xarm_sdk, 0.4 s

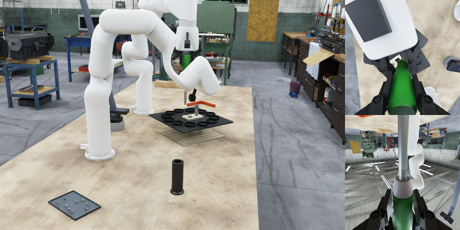R 380 -70 321, -50 87 0, -87 -50 0, 39. L 379 -69 380, 0 0 -100, -98 -17 0, 34. Camera 630 -1581 596, -19 94 -29, 98 21 2
right.set_servo_cartesian([379.8, -70.1, 321.3, 14.2, 89.9, 134.1])
right.set_gripper_position(372)
left.set_servo_cartesian([378.7, -69.2, 379.9, 180.0, -0.1, -80.0])
left.set_gripper_position(329)

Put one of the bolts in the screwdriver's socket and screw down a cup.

right.set_servo_cartesian([382.9, -75.4, 321.3, 44.8, 89.8, 164.7])
right.set_gripper_position(469)
left.set_servo_cartesian([379.0, -69.4, 382.0, 180.0, -0.2, -80.0])
left.set_gripper_position(0)
